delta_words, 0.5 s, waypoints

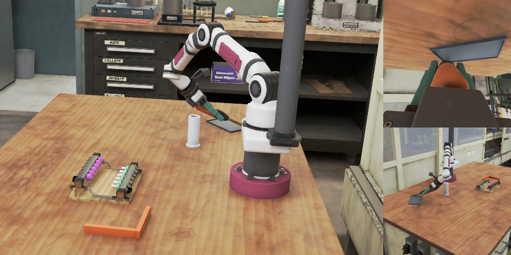R 127 596 1949, 71 67 21, -22 -6 97, 32. Camera 652, 1 31 95, 100 -5 0

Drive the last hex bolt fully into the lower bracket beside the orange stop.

R right 1 down 1 near 1 tipnear 21 ccw 9 tipright 5 close 32
